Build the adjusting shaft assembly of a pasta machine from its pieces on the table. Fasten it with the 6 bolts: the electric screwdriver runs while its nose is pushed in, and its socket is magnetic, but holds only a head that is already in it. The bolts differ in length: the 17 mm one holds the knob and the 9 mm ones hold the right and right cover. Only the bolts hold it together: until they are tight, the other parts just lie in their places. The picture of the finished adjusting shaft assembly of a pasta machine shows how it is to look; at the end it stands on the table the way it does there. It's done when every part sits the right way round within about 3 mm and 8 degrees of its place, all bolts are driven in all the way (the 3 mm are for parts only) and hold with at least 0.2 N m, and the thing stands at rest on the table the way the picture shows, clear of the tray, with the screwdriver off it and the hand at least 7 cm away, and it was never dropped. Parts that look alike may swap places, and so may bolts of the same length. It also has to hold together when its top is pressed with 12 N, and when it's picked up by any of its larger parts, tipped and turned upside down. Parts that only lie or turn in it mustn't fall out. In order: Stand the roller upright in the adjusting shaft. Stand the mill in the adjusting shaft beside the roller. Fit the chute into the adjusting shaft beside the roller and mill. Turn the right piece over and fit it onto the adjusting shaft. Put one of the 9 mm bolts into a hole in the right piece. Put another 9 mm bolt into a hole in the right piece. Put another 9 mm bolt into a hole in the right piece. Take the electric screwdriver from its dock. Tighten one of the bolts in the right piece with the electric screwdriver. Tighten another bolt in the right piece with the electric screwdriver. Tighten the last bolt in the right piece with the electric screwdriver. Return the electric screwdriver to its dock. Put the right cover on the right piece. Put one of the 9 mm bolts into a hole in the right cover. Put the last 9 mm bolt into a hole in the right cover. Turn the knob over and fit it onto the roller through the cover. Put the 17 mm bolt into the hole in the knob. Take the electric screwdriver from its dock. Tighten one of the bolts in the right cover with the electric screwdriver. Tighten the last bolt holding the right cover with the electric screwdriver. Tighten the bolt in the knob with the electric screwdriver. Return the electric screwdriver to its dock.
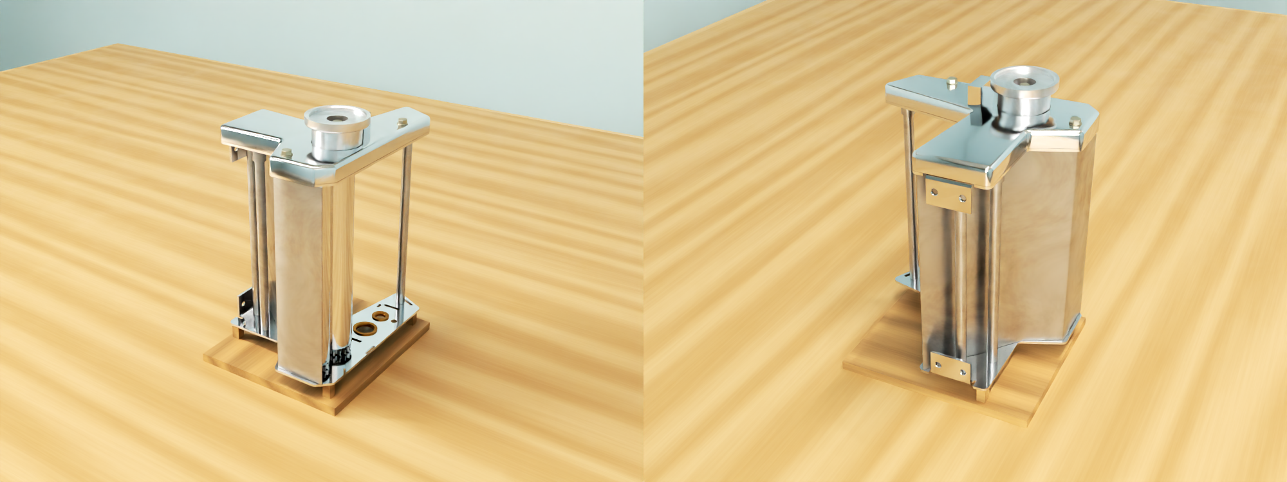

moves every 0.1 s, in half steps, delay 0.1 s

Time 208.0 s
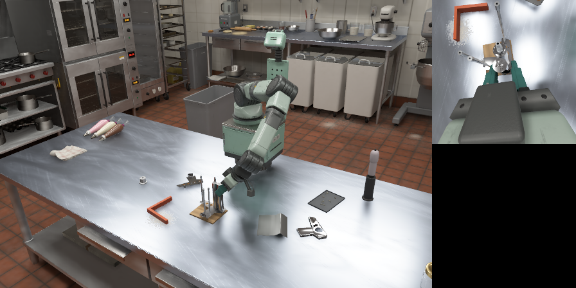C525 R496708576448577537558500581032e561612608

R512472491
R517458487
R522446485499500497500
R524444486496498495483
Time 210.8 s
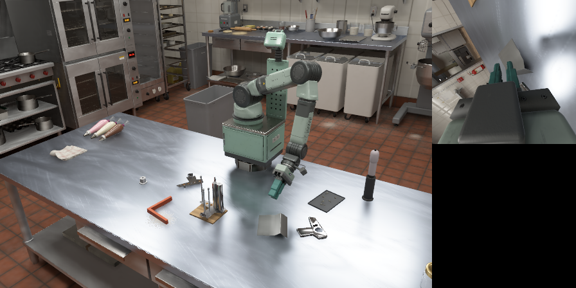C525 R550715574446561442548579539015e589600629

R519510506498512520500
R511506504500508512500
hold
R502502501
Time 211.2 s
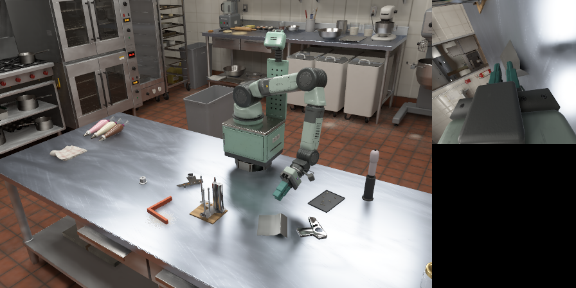C525 R554717575435553446541585534015e597608632

hold
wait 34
R501504498
R499510497
R500520493
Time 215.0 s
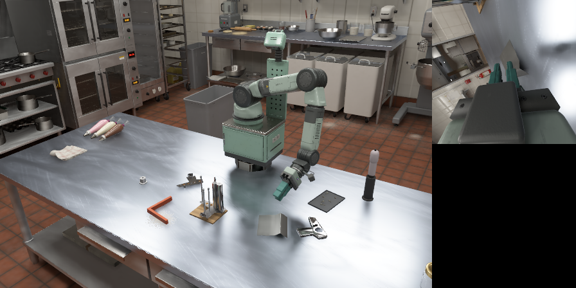C525 R554718575435553446541585534015e597609631

R500530488
R498536487
R498540487
R499534490
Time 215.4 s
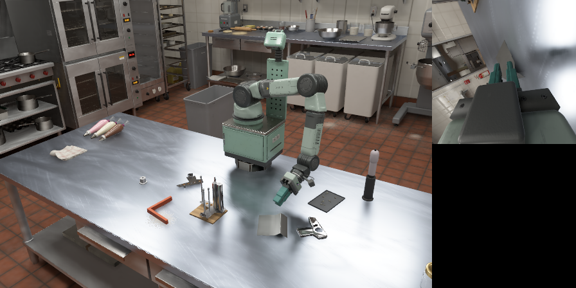C525 R554724573435553446541585534015e597615629

R500526493
R499518495
R499510497
hold
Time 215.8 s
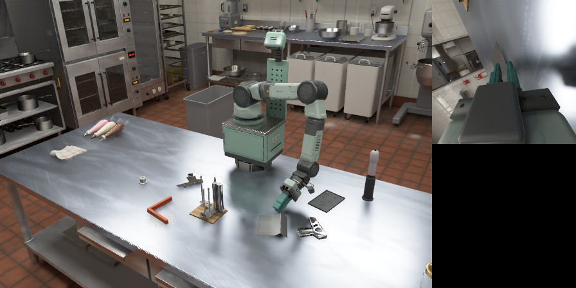C525 R554730571435553446541585534015e597621627

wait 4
R500502500
R500504500
R499506502
R499506502
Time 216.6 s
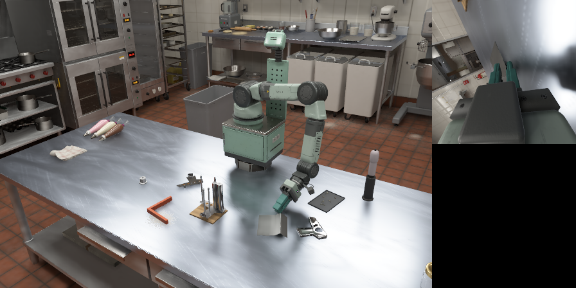C525 R554731571435553446541585534015e597621627

R500506500
R500508500
R500500500
hold
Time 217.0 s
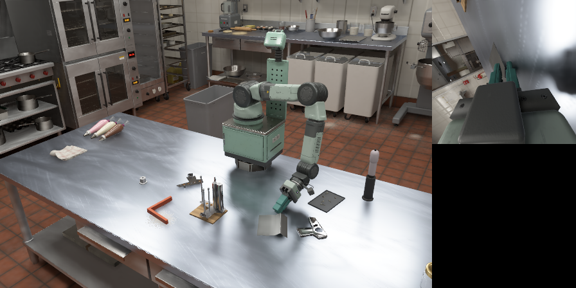C525 R554731571435553446541585534014e597622627

hold
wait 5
R499500497
R500498493
R497498489
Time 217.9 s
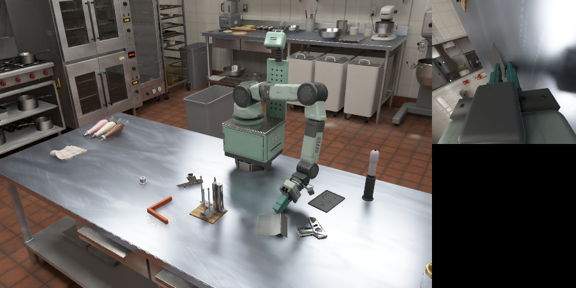C525 R554731571435553446541585534015e597622626

R497498489
R498500487
R500500488
R500500493
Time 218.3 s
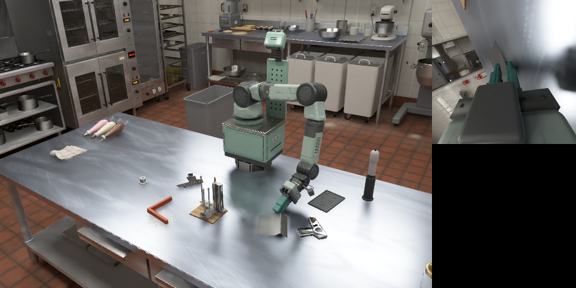C525 R553731569435553446541585534015e596622625

R500500496
R499500497
hold
hold
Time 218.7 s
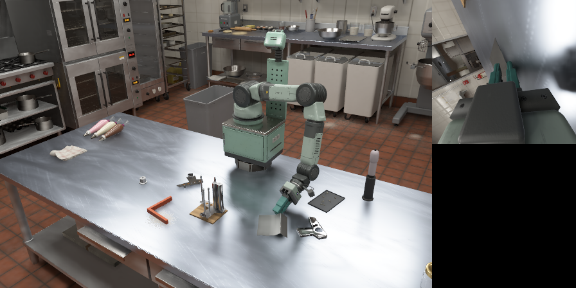C525 R553731567435553446541585534015e596622625

hold
R500500500499500502485
hold
hold
hold
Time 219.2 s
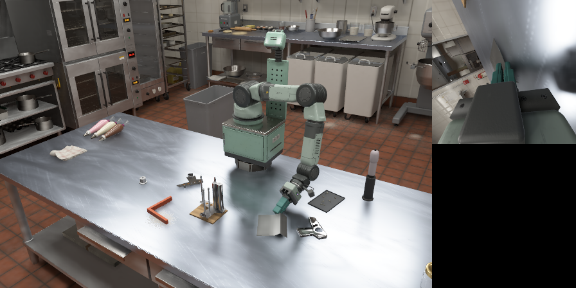C525 R553731567434553446540585534005e596623625

hold
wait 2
R500502500503498499500
hold
R500500500
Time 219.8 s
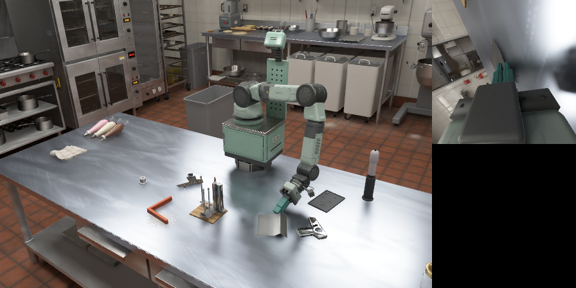C525 R553731567435552445541585533004e596623625

hold
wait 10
R500498500
R500494500
R501486498
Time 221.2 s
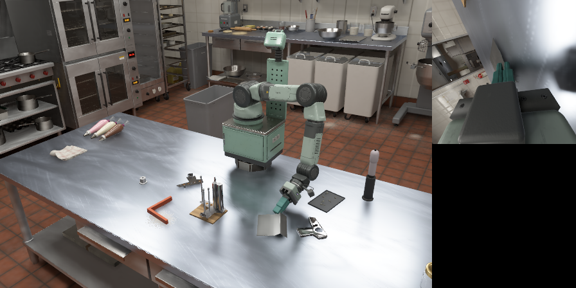C525 R553731567435553445541585533004e596623625

R501478498
R500470496
R500464493
R501462491501498498500
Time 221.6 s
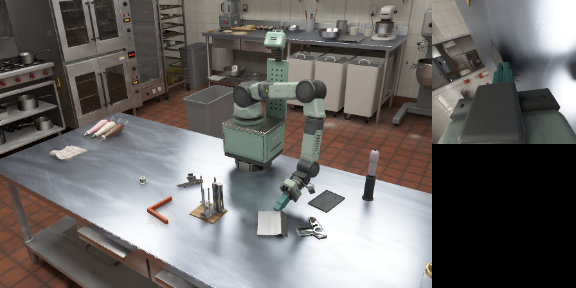C525 R553726567435553445541585534003e595618626

R499462490502496497500
R500464488502492492500
R502468488501488487500
R504468489504484481500
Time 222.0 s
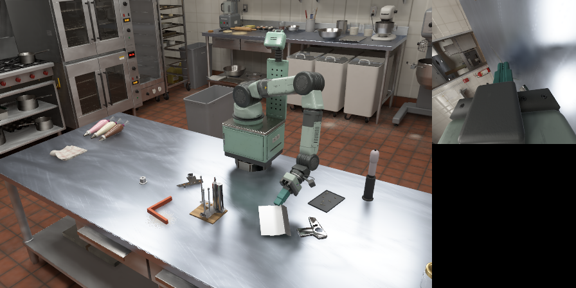C525 R553718565439555444542583536000e592609627

R505468491507478476500
R507470495508476474500
R509472496511476476500
R510470494516474479500
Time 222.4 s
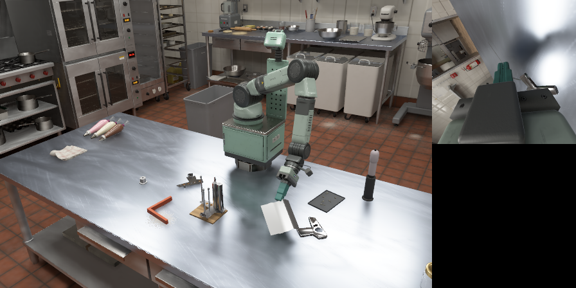C525 R554711563458567439549573546000e584596628

R507470495520474481500
R507470495523476483500
R507470495526476487500
R506470494527478493500
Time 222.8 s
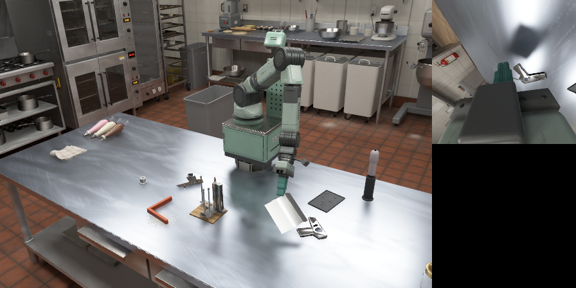C525 R556705562480580444548558566000e569583628

R503472495530480496500
R505474496532484500500e556510523
R505476496534486505500
R501480498532488512500
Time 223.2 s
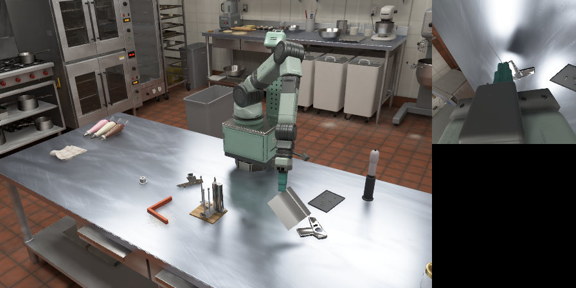C525 R557699561490592462539539584000e573581632

R498482499532492516500
R496486500531496518500
R494488499529498521500
R494492499527500525500
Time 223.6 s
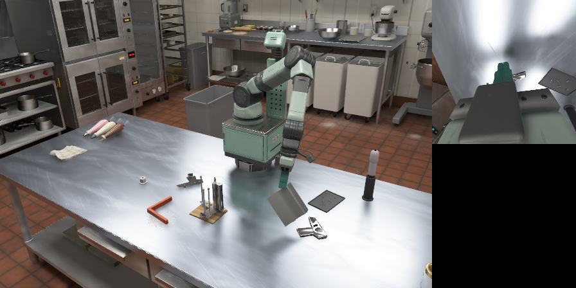C525 R557695560481597485530520593000e584589633

R496494500526502527500
R495496501524504527500
R493498500523506529500
R493500500520508530500
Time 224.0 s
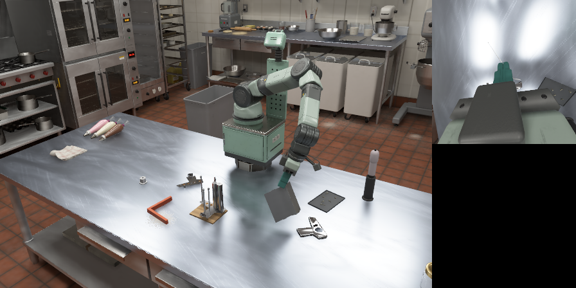C525 R556694560462592505528507596000e591602629

R495504501519510532500
R495508501515510530500
R495512501514510529500
R496514500511510525500
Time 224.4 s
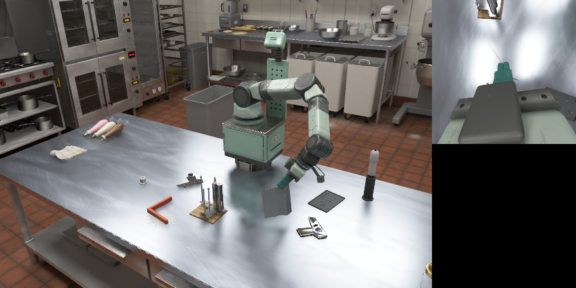C525 R554694561443579520534501594000e593617624

R497516501508508518500
R497516501505504512500
R500514500
R500510500
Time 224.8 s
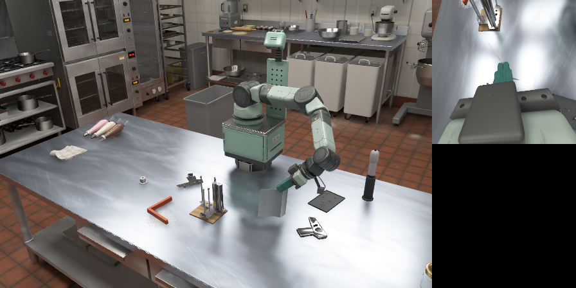C525 R554698561433569529539500592000e592629621

hold
hold
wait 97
R498500499
R498502499499500497500
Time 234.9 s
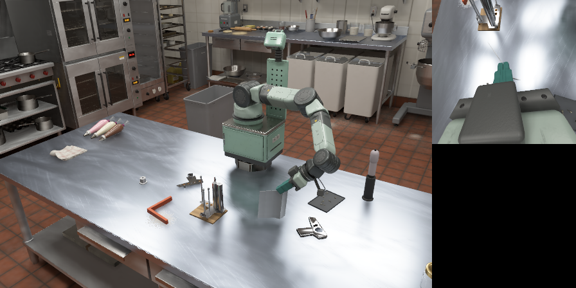C525 R554699561433569529539500592000e592629620

R500502500498500496500
R500502500499500495500
R500502500499500495500
R499502502498500496500
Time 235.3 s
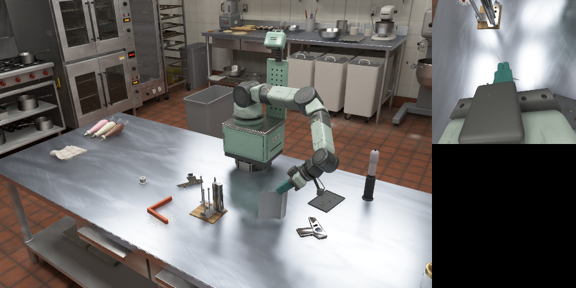C525 R553700561435571528539500592000e592628620

hold
hold
hold
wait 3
R500504500
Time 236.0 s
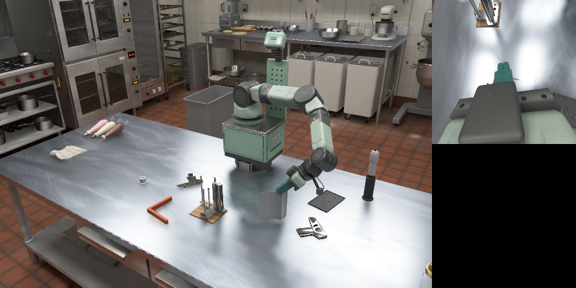C525 R553700561436572527539500592000e592627621

R500506500
R501506498
R501506498
R500508500
